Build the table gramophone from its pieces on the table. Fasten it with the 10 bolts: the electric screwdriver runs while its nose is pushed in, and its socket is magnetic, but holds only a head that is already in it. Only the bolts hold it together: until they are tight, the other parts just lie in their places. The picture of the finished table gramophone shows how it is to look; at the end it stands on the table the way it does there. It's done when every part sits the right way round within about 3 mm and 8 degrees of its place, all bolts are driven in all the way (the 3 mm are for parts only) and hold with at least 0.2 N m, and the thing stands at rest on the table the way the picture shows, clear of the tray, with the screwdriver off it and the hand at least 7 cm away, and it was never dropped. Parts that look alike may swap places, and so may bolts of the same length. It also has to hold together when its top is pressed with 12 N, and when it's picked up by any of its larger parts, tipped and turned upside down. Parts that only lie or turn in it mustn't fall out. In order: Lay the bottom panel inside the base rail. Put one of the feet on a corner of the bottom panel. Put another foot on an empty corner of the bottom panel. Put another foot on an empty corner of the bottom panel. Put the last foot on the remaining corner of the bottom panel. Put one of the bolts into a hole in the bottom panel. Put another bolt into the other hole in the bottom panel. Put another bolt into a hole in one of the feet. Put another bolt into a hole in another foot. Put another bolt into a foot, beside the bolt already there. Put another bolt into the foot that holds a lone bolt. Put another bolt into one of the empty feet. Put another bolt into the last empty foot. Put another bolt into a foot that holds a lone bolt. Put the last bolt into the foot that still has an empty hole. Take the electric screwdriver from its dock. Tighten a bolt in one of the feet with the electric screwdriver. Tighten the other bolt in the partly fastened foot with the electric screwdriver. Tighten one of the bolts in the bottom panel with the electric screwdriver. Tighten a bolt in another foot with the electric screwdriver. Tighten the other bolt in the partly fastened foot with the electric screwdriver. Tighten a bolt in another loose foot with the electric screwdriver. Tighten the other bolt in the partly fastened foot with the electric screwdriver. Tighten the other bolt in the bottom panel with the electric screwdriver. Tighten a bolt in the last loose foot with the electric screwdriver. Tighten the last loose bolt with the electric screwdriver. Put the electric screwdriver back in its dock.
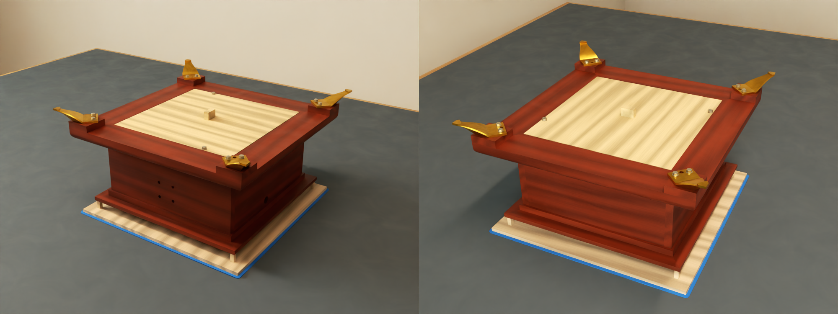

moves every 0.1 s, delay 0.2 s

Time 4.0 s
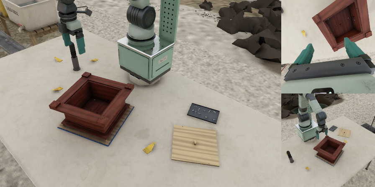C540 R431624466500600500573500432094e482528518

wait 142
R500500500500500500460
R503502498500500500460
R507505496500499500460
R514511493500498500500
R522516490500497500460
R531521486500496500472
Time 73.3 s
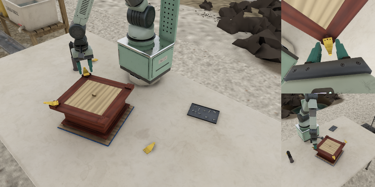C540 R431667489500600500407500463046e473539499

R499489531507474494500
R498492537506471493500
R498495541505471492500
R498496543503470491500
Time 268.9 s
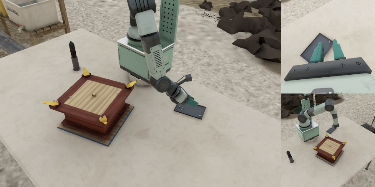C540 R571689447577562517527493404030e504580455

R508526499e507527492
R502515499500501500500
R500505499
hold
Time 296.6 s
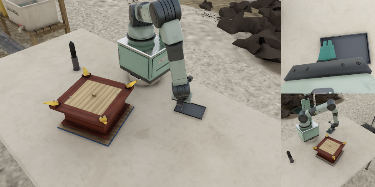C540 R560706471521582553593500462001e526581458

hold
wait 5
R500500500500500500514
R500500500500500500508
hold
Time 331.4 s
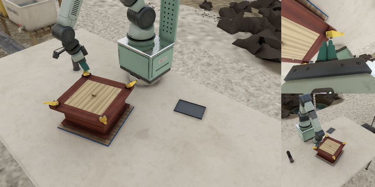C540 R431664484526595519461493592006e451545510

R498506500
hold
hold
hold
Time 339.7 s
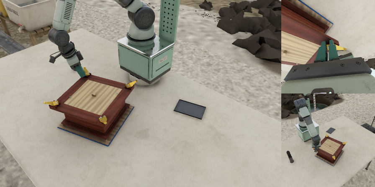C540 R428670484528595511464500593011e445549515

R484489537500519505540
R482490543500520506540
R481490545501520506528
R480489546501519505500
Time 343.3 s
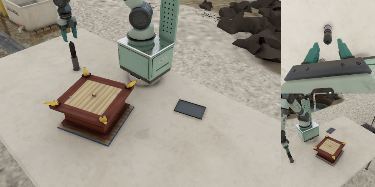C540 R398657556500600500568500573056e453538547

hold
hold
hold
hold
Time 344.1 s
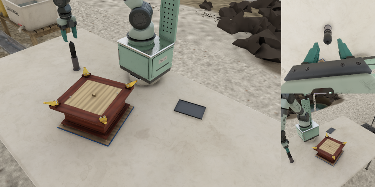C540 R399657556500600500568500573056e453538547

hold
hold
hold
hold
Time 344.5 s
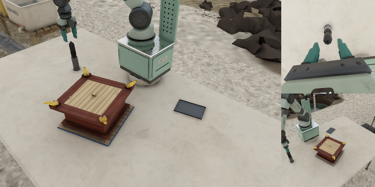C540 R399657556500600500568500573056e453538547

hold
hold
hold
hold
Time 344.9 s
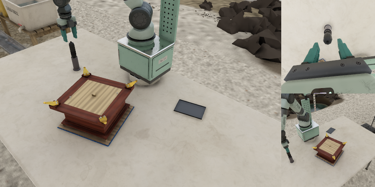C540 R399657556500600500568500573056e453538547

hold
hold
hold
hold
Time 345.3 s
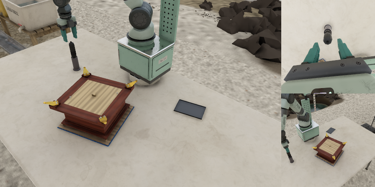C540 R399657556500600500568500573056e453538547

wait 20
R500502500500499500500
R500506500500497500500
R500511499500495500496
R500514499500493500500
R500517499500492500492
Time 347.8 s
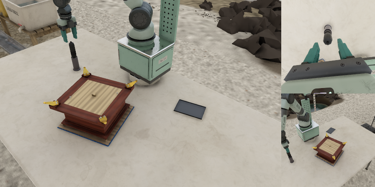C540 R399659556500600500566500575056e451539548

R500519499500492500500
R499520499500491500497
R500521499500490500500
R500520500500492500497e489511509
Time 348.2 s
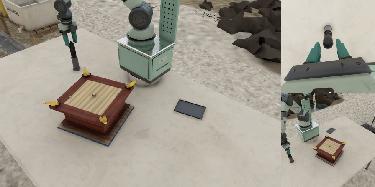C540 R398667556500600500556500583045e446543550

R501519501500495500500
R501516500e492509509
R500512500500499501500
R500508500
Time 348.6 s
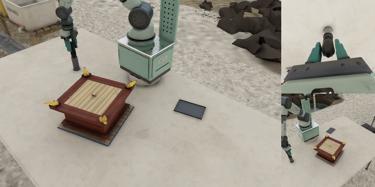C540 R399675556501600500548500588042e442548553

R500503500500500500500
hold
R500500500
R500500500500500500460
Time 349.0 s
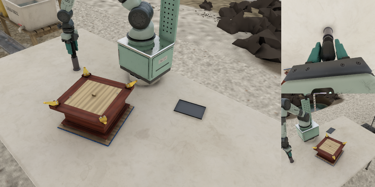C540 R398678556500600500547500588042e440549554

R500500500500500500460
R500500500500500500460
R500500500500500500466
hold
hold
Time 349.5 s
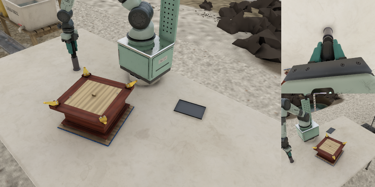C540 R398678556500600500547500588032e440549554

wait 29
R500499500
R500496500
R500492499
R500485499
R499477500
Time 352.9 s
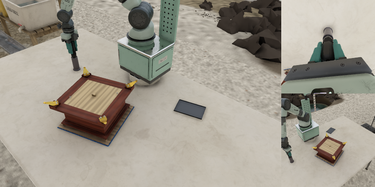C540 R399677556500600500547500588032e441548554

R499470501
R499464501
R499460500
R499457499
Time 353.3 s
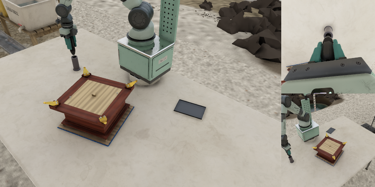C540 R398667556500600500547500588032e449542553

R503458493
R509457483
R514462473
R518468465
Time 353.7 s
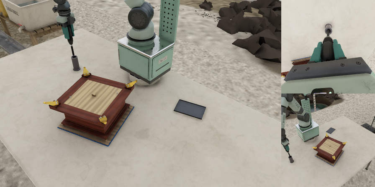C540 R400646552500600500547500588032e461534550

R520477461
R522481457
R524485454
R524488454
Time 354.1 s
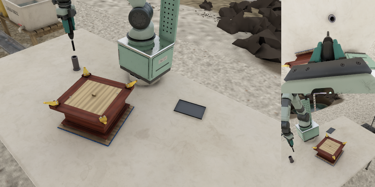C540 R407636538500600500547500588032e474528543

R523492456
R524494455
R524495455
R524497455
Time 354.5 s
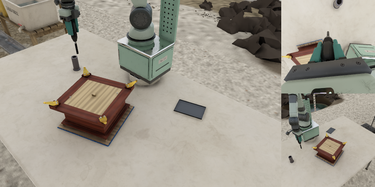C540 R418631519500600500547500588032e483525537

R524500454
R523505456
R522508460
R518510467
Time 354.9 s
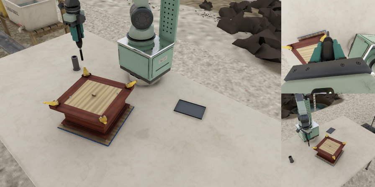C540 R428631499500600500547500588032e485525533

R512509477
R508507486
R504504492
hold
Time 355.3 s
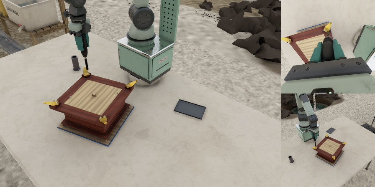C540 R436635486500600500547500588032e482526530

hold
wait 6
R500500501
R498503502
R496506503
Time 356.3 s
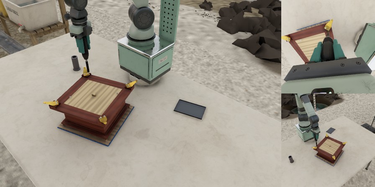C540 R436636485500600500547500588032e481526530

R496507503
R497506503
R498506501
R499506500
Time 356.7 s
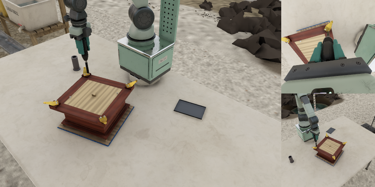C540 R435639486500600500547500588032e479527529

R500505500
R500503500
R500503500
R499503499
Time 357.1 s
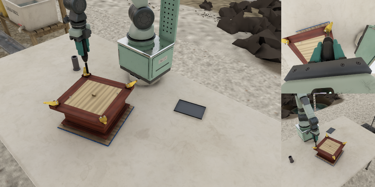C540 R434640487500600500547500588032e478527529

R499503499
hold
R500503500
R500503500
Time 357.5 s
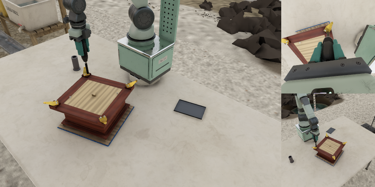C540 R434641486501600500547499588032e477527529

hold
R500503500
hold
R500503500
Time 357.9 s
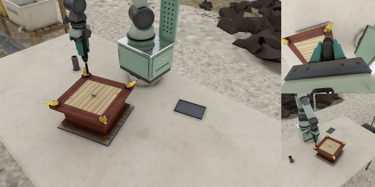C540 R434641487501600500547500588032e477527529

hold
R499504500
hold
hold
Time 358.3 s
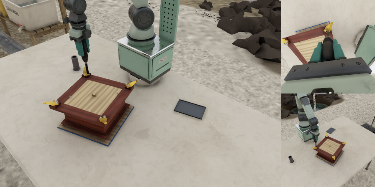C540 R434641487501600500547500588032e477527529

R500503500
hold
hold
R500504500
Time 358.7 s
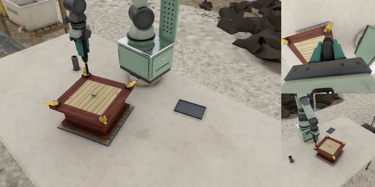C540 R434641487501600500547500588032e477527529

hold
hold
hold
hold
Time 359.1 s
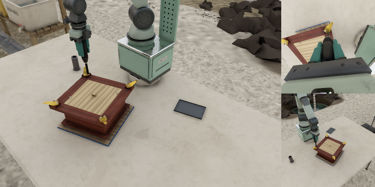C540 R434641487501600500547500588032e477528529

hold
hold
R500504500
hold
